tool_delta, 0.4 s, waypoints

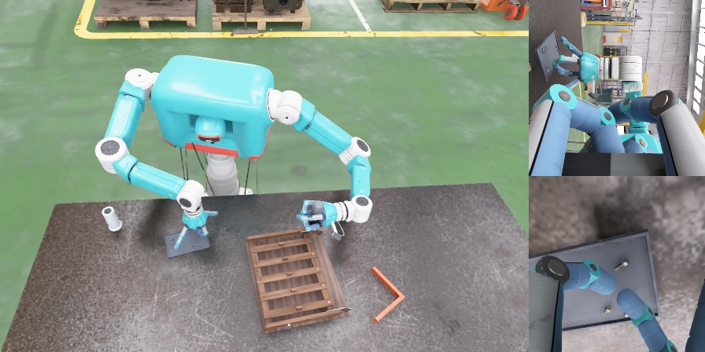R -193 1079 658, 0 100 -1, 76 0 -65, 6, tips 0 -10 111, 95 0 110, 0 10 111, -94 0 110. L 144 907 612, -98 -1 -18, 14 -69 -71, 0, tips 0 0 113, 6 0 77, 0 -11 77, -8 0 77. Base. Camera 1105, 3 76 65, 100 -4 0

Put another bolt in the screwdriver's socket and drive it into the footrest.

R500500500500500501499t500501500i501500499m500500500r498500498 L502496500501501499500t501500500i515499440m502488440r486498440 B500500500
